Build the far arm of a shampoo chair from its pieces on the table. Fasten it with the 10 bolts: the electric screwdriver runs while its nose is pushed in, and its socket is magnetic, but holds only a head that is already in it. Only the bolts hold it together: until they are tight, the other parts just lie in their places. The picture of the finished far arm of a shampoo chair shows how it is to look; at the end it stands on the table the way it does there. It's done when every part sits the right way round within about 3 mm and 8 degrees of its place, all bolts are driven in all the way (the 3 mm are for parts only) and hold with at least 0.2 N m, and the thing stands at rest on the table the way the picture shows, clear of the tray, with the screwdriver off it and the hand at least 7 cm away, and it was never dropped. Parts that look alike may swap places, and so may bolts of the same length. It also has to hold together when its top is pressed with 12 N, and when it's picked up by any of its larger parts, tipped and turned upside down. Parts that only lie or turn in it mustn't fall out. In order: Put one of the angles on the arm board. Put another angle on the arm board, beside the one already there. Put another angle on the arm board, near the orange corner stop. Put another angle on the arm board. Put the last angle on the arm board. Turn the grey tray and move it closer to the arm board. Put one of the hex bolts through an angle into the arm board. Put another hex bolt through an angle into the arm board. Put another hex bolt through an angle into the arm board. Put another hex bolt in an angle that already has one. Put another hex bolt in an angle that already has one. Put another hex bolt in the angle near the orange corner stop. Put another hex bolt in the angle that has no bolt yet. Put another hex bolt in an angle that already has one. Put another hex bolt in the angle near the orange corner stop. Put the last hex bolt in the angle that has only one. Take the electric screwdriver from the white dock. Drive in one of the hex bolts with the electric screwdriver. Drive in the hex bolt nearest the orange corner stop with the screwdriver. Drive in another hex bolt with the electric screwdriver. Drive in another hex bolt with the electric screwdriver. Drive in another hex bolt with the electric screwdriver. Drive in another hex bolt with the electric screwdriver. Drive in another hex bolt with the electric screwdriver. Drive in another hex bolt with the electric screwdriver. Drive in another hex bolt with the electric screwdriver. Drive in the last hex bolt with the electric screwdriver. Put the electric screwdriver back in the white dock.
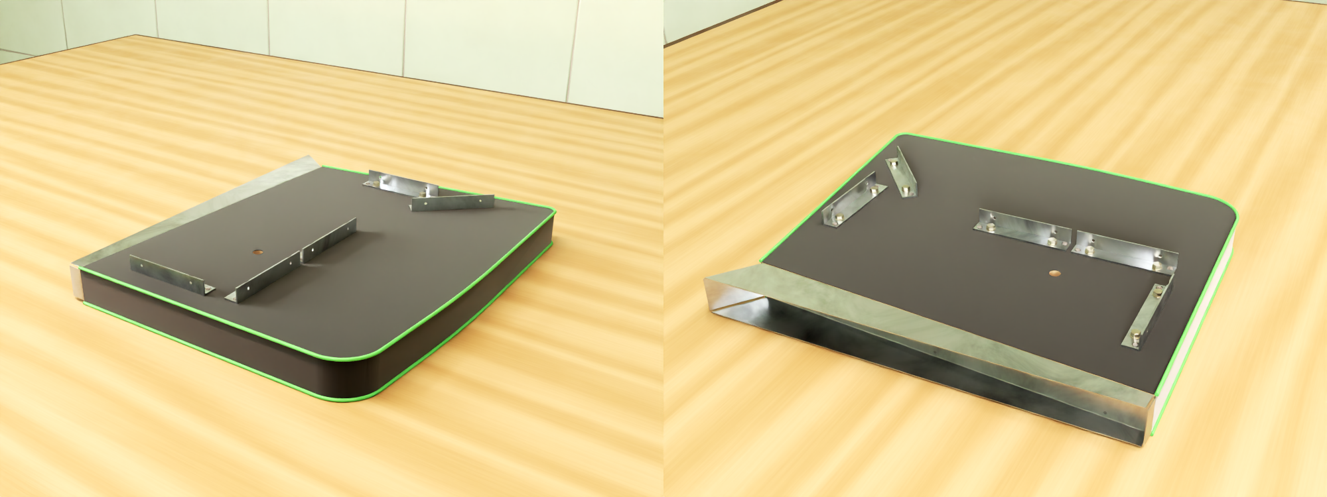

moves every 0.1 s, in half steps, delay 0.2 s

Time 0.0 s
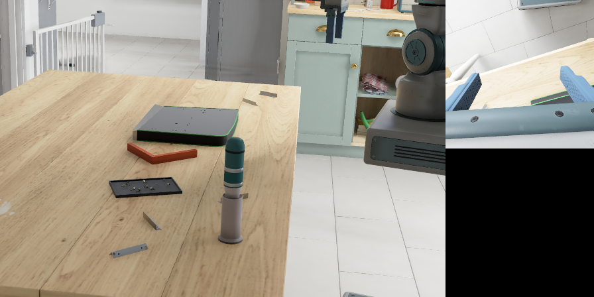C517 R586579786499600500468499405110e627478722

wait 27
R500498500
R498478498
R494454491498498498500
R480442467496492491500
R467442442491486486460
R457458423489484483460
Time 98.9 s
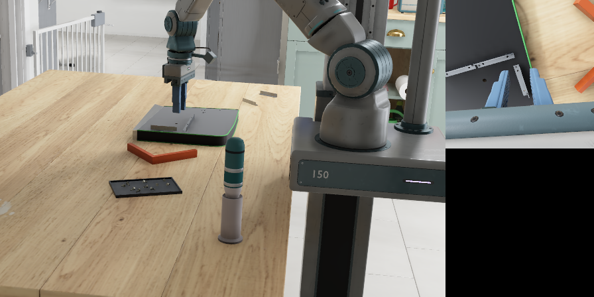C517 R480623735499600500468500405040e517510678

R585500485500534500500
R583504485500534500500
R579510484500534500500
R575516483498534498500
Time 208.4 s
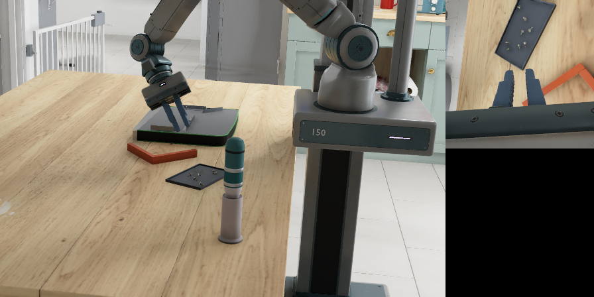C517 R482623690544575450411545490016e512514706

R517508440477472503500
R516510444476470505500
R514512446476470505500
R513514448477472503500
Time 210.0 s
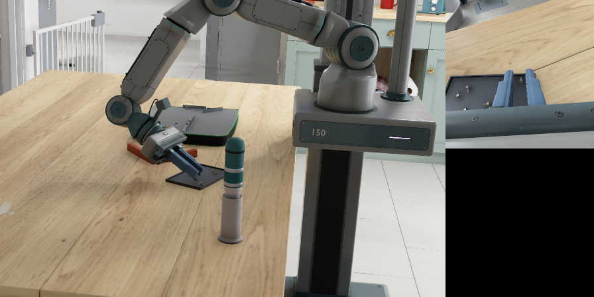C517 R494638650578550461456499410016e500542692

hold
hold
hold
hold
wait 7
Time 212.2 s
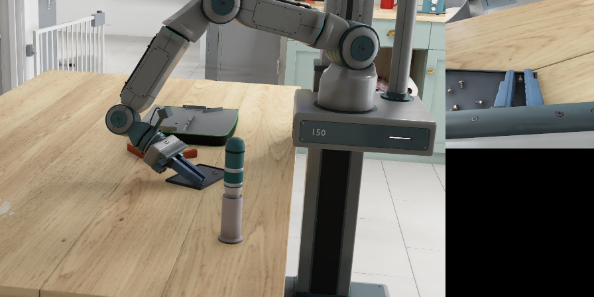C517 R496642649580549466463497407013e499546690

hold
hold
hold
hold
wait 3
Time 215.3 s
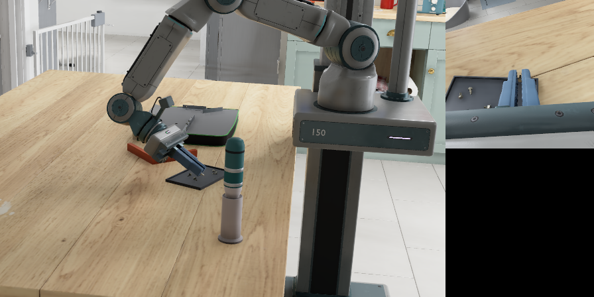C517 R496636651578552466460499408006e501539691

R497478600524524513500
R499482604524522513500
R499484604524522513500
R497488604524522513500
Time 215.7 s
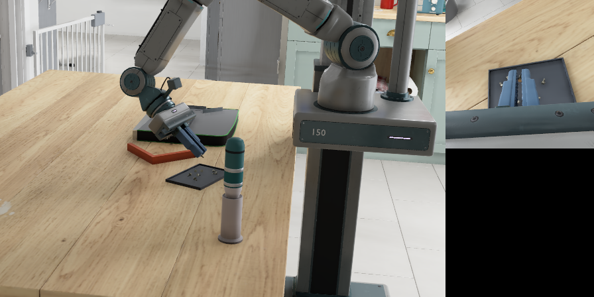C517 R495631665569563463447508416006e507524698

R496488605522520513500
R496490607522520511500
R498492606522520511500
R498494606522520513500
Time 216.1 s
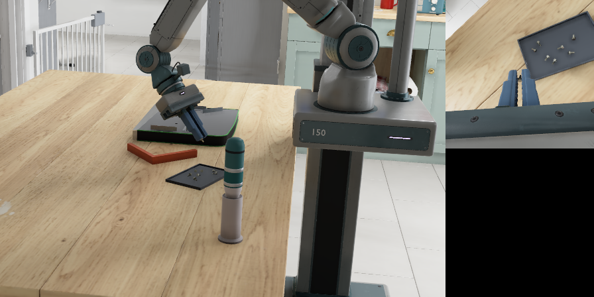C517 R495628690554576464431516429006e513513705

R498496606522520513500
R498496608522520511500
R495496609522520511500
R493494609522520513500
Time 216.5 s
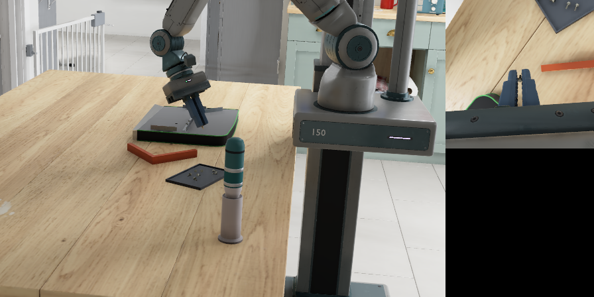C517 R494626713541586470419519444006e517507711

R496494607522522513500
R498498608522522513500
R499502610522522513500
R497504612522522513500
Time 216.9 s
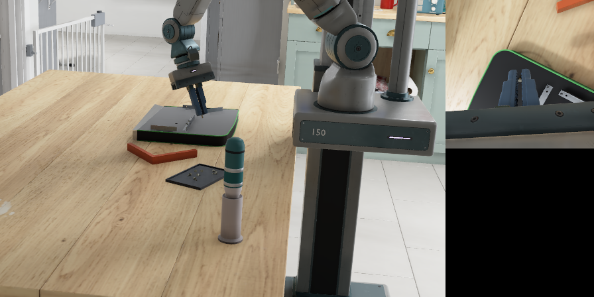C517 R493625737529593479410519461006e520504717

R497504612524522513500
R495506611524522513500
R495508609524522513500
R494510607526524514500
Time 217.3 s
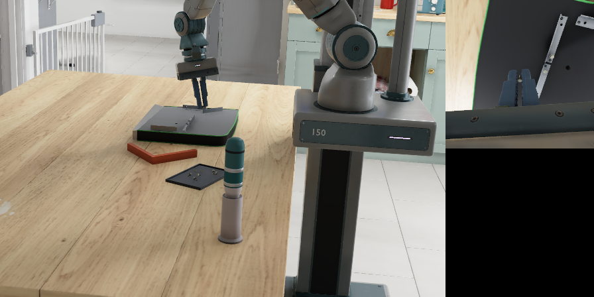C517 R493626761517598490403515479006e520504723

R491514598526524514500
R494518587526524514500
R496522575525524516500
R499522551520518512500
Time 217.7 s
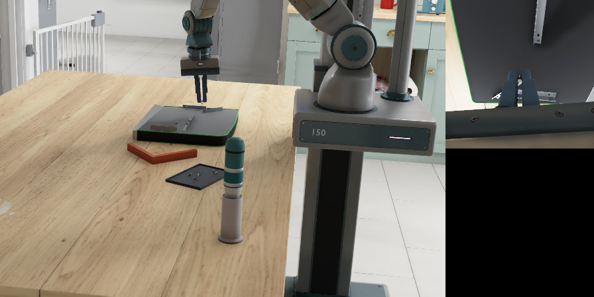C517 R491629783507600506400507499006e517507729

R501518523
R499512506504502501500
R500504500
hold
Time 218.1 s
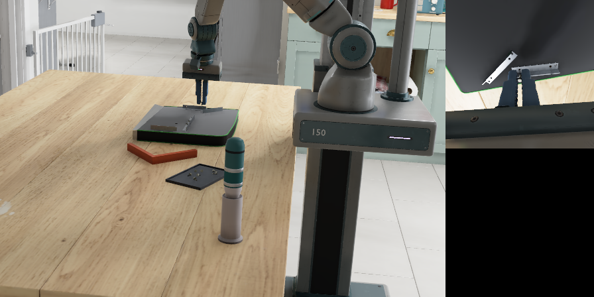C517 R491633795501598519401499511006e514511732

hold
hold
hold
hold
hold
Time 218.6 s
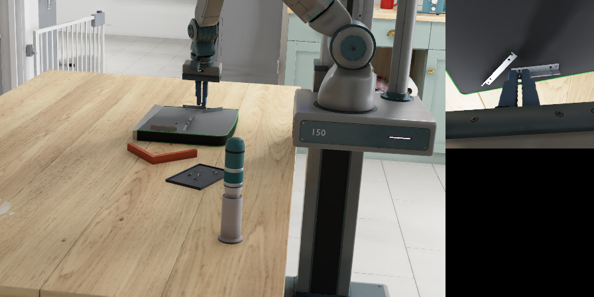C517 R491634795501598519401499512006e514511732

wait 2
R500502500
R500508500498502498500
R498512500
R498512500498500498500
R500508500
R500506500
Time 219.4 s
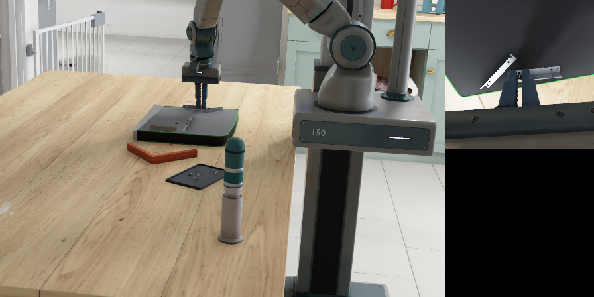C517 R491636795502598519401500513006e513512732

R500504498
R500504498
R500506498
hold
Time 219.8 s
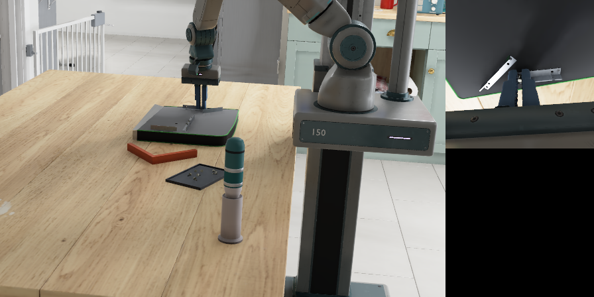C517 R491636795503598519401500512006e512513732

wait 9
R500502498
R501498496502500500500
R501496496
hold
hold
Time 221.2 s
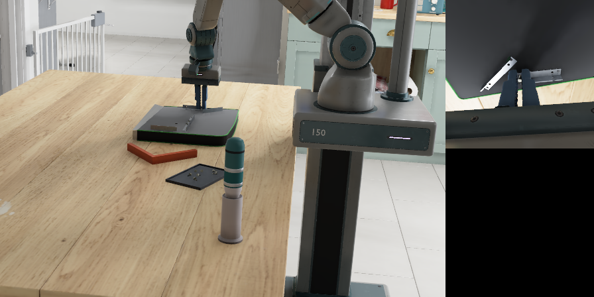C517 R491636794502598519401500512006e512513732

R500502500
R500504500
R500506500
hold
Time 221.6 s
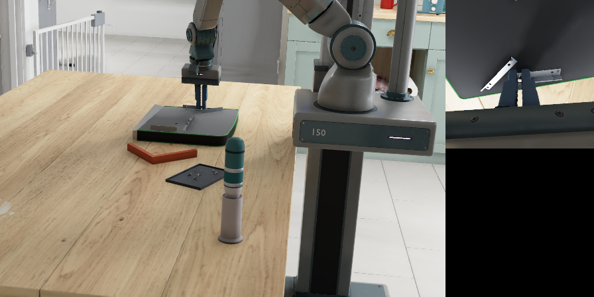C517 R491636794502598520401500512006e512513731

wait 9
R500502500
R502498500498500502500
R502496502497500504500
hold
hold
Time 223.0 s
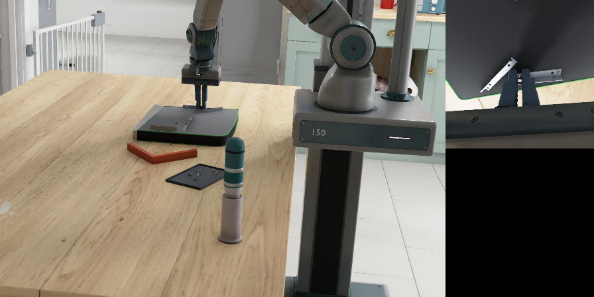C517 R491637794502598520401500512006e512513732

R500502498
R500504500
R500504500
R500504500
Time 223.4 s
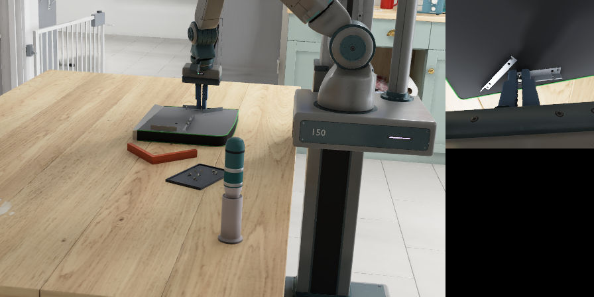C517 R491636794501598519401499513006e513512733

hold
hold
hold
hold
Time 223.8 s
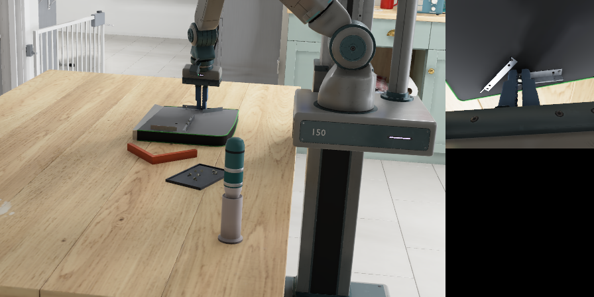C517 R491637794501598519401499513006e513513733

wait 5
R500500500500500500509
R500502500
R498506498502500498500
R498504498502500498509
R500502498502500500514
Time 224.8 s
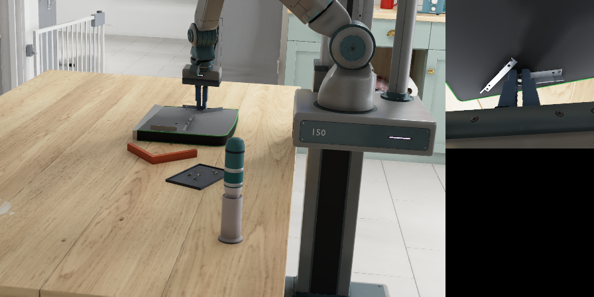C517 R491637794501598519401499513006e513513733

R500502500500500500505
R500500502500500500497
hold
R500498500500500500497
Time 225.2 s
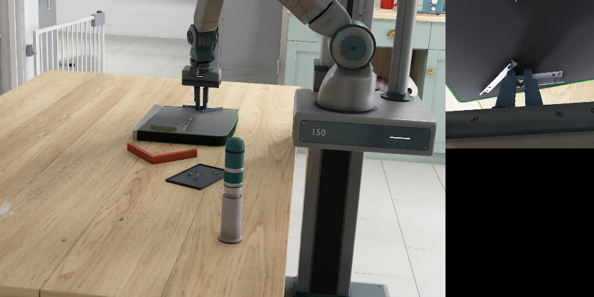C517 R491638794502598520401499513011e512513732

R502496500
R500492500500500500497
R500484498
R498478498
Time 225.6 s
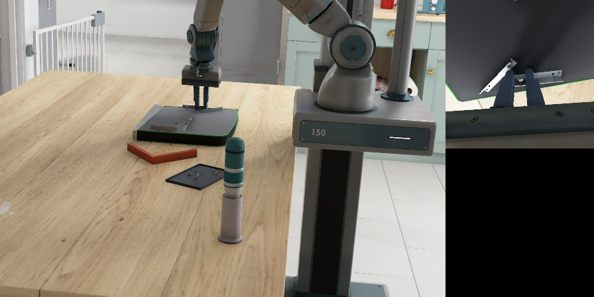C517 R491637794502598520401499513011e512513732

R501478496
R501480496
R500486498
hold
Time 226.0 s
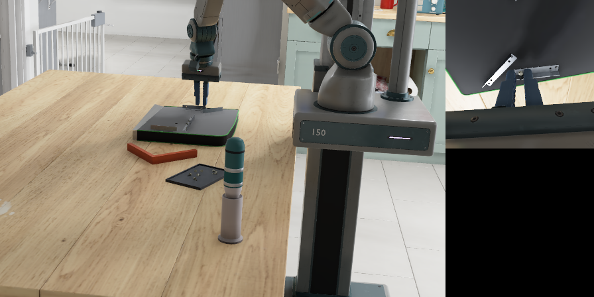C517 R491633794502598520401499513011e514511730

hold
hold
hold
hold
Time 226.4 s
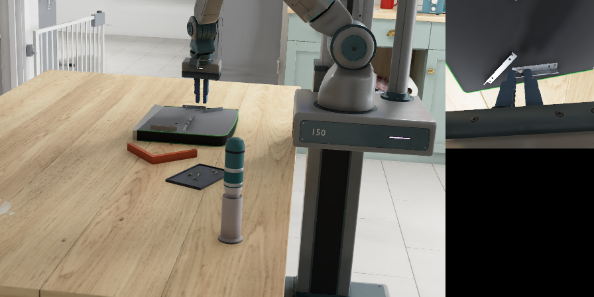C517 R491632794502598520401499513011e514510729

hold
hold
hold
hold
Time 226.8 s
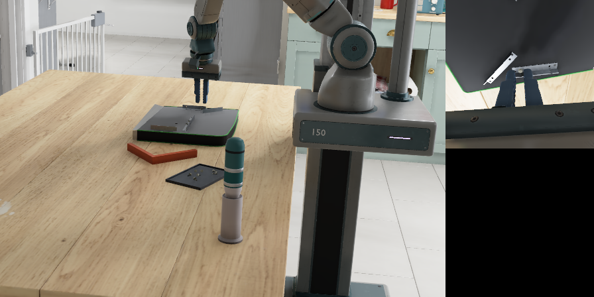C517 R491632794502598520401499513011e514510729

hold
hold
hold
hold
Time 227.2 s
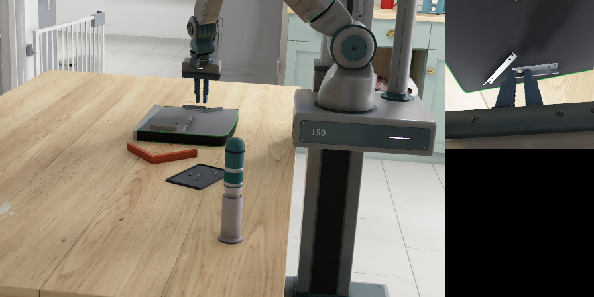C517 R491632794502598520401499513011e514510729

hold
hold
hold
hold
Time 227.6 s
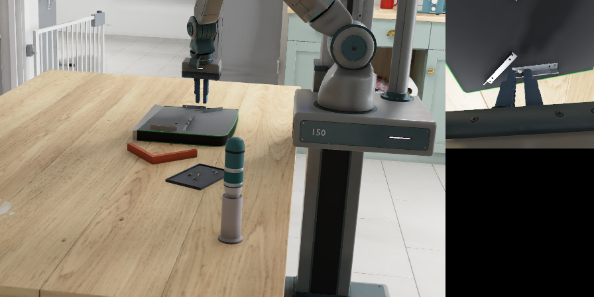C517 R491632794502598520401499513011e514510729

hold
hold
hold
hold
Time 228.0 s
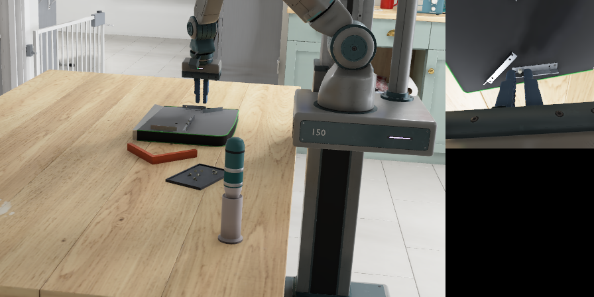C517 R491632794502598520401499513011e514510729

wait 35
R500492492498498500500
R500476480494496499500
R501466457487492495500
R503466427479484493500
R502474404475480493505
R501484396475482491500
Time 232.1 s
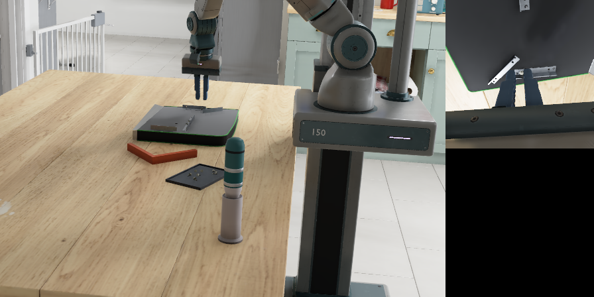C517 R491627789503599515400501509011e517507727

R502492394475482491500
R502494394473482490500
R504492395473484490500
R504496395475484491500
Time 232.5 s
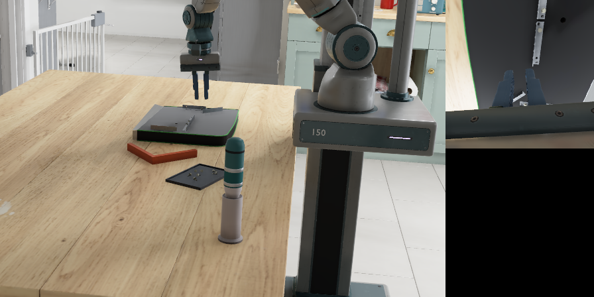C517 R491623770507600500400507496016e522501722

R502498392475484491500
R502500394475486491500
R500504394475486493500
R500506392475488493500
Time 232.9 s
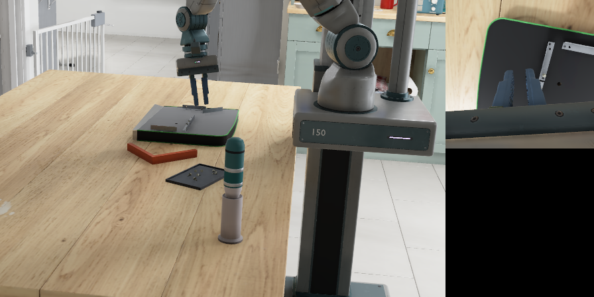C517 R492622745516597481403512480016e524500718

R502506392475488491500
R500508396473488490500
R499512398473490492500
R499512398475490493500
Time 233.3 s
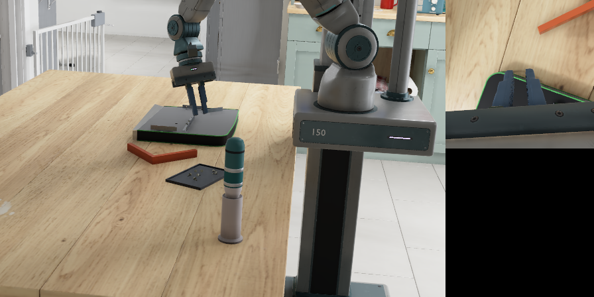C517 R492623722524591466406514469016e523501714

R500510396475490493500
R500514396473492492500
R499518398473494494500
R497520399471494494500
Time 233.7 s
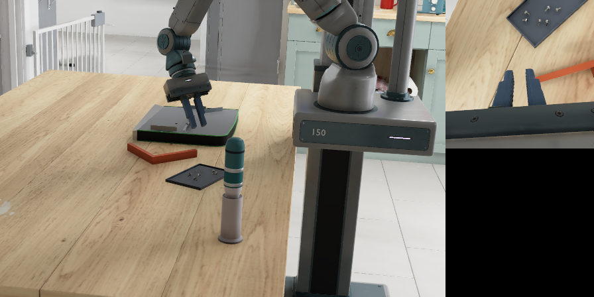C517 R492625699533582452410513459016e518506711

R497522399471494494500
R497526399471494494500
R496532405468494495500
R495540415464494495500
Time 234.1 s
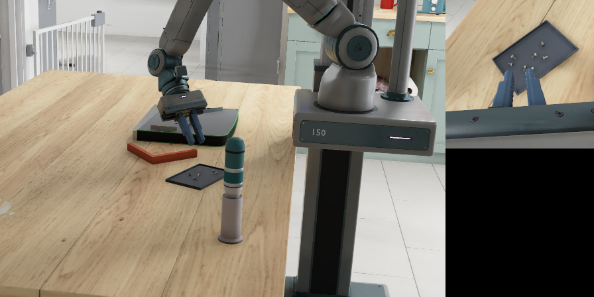C517 R492629680539570440412509453016e511515708

R497540438470496496500
R498532469484500499500
R500518492
R500508502
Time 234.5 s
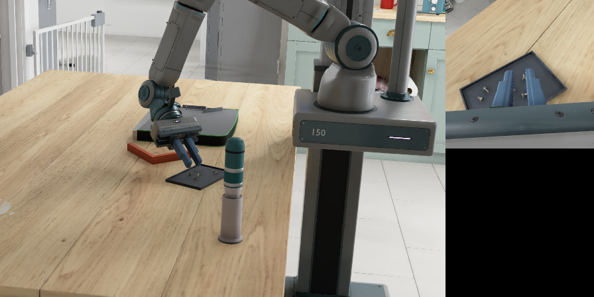C517 R491636661545552428415501447016e502530707

hold
hold
R500500500
hold
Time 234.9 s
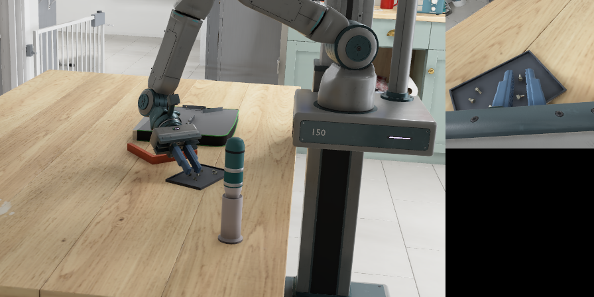C517 R491640659545549426415498447016e500532707

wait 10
R500500500500498500497
R501504496500496500500
R504508493500492498500
R504508493
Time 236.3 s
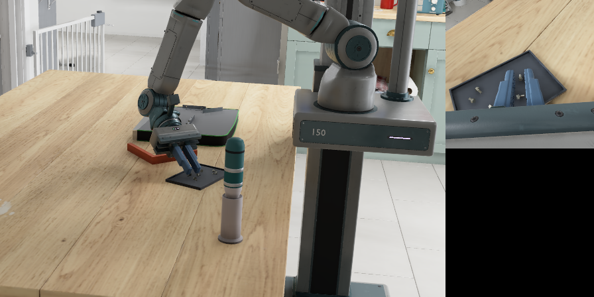C517 R491640659545549426415498447013e500533707

R503510495
R503508496
R503506496
R502504498
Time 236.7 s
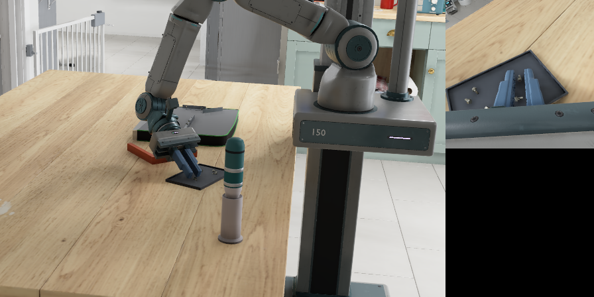C517 R492642657548549428417499444013e500535706

R502504500500500500487
R500502500
hold
hold
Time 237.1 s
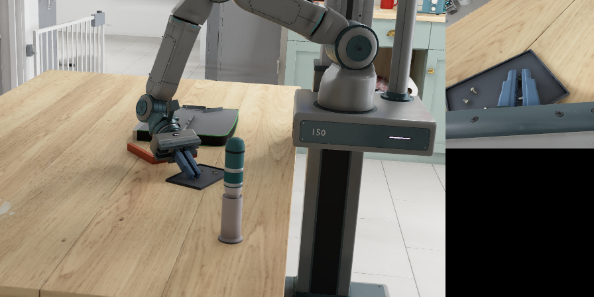C517 R492642657548549427417499444006e499535705

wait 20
R500498500
R500492500
R500484500
R500476502
R502472502502502498500
R501472504505506497500
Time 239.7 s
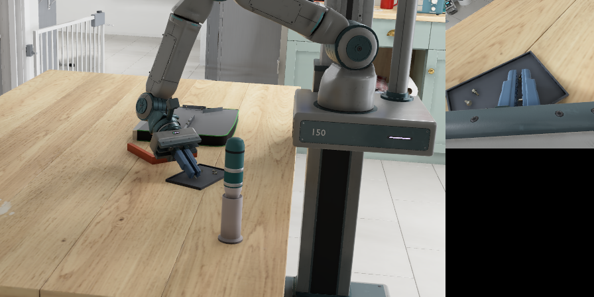C517 R492641657548549427417499444006e500534705

R500474508509514494500
R501476515515522489500
R500478518519526486500
R499480524521528486500
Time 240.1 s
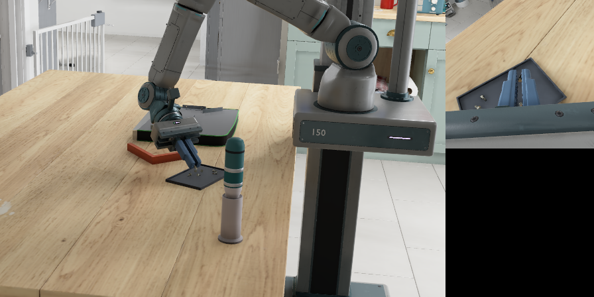C517 R492635658546551427414503449006e503528706

R498482528521528486500
R497482532521528486500
R499484533521528486500
R501486535521526486500
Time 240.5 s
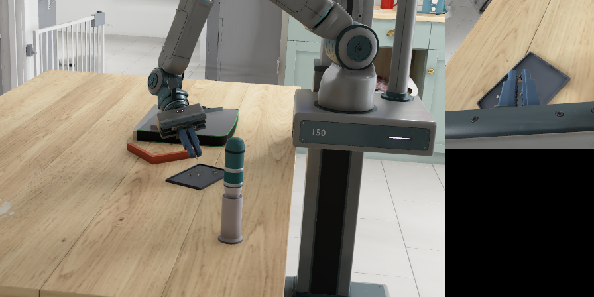C517 R492631663536558427407519469006e508519706

R500486539521526486500
R497488542521528486500
R499490545521528486500
R500490547521526486500
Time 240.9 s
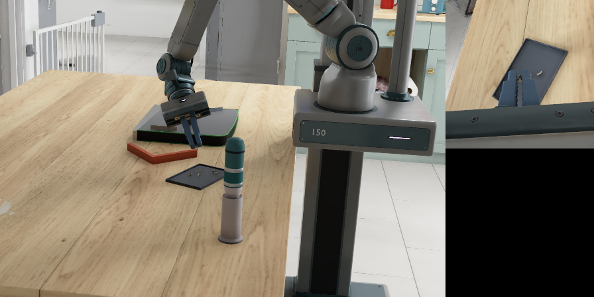C517 R491627671528566430406532493006e514512706

R500490549521526488500
R499490551521528488500
R499490553521528486500
R501490555521528486500
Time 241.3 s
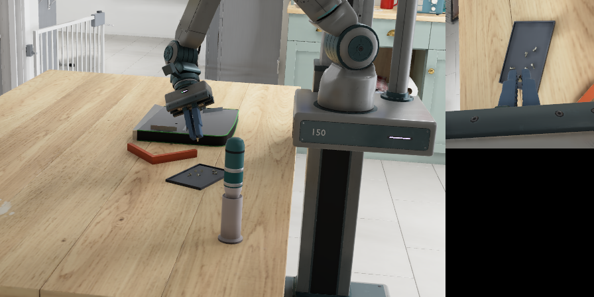C517 R491625681521574436410540518006e519506707

R500492559523526487500
R497492561523526487500
R497492563521528486500
R496492567521528488500
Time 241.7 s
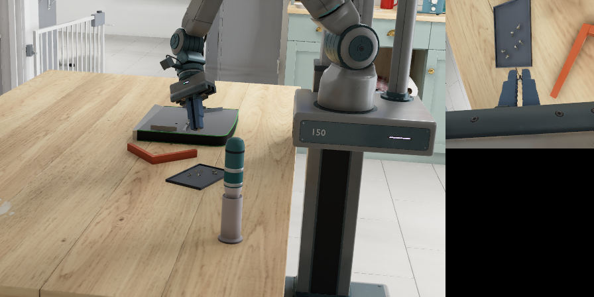C517 R490623693516582445421544542006e524502707

R495494573523526488500
R493496572523526487500
R493498574523528487500
R494498578523528488500
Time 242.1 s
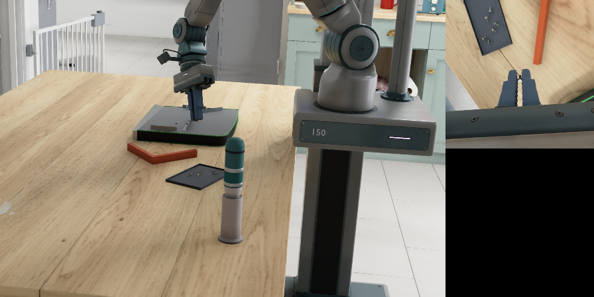C517 R489622707514589456436542564006e526500707

R493498582523528488500
R492500584523528488500
R492504586523526488500
R491506590523528488500
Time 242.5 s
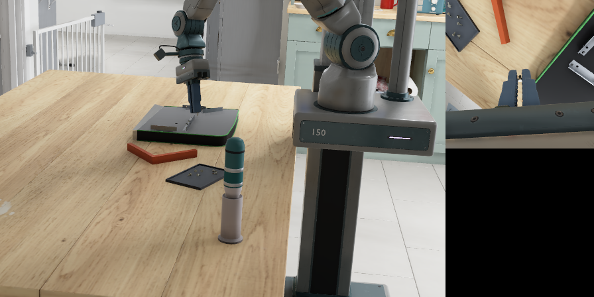C517 R488621722514593466453536580006e524501706

R488508594523528488500
R488512596523528488500
R488516594522528490500
R489520592522528490500
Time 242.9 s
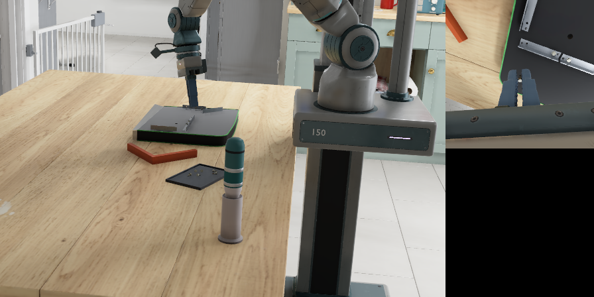C517 R486622741517596479474525593006e518507706

R490528584522528490500e458550516
R490540576524528491500
R493540554518522494500
R497530526509510498500
